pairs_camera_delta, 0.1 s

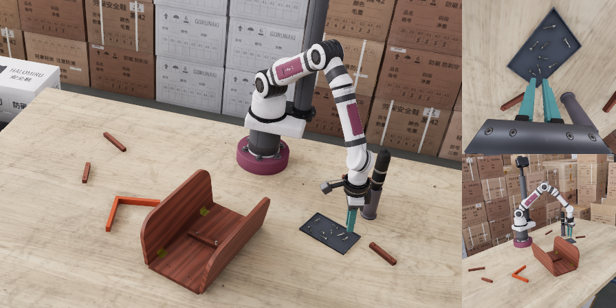R 332 197 1715, 2 75 66, 3 -66 75, 13. Camera 1195, 7 -80 -59

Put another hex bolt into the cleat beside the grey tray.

position x=-22 y=-10 z=+12 rotation rx=+1.1 ry=-9.2 rz=-9.7
